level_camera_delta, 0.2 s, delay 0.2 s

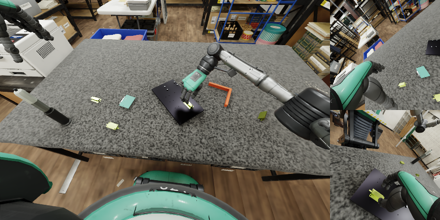R 117 440 360, -3 100 -3, -81 -4 -58, 30, tips 15 24 125, 24 70 126, 7 70 125, -10 40 66, -21 39 59. L -376 163 332, 0 100 0, -11 0 -99, 96, tips 15 12 123, 21 -106 124, 4 -106 125, -13 -107 122, -28 -104 102. Base. Camera 510, -1 83 55, 100 1 0

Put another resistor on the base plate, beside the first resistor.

R501494500500500500503t500498500i500502500m500502500r500500500l500500500 L500500500
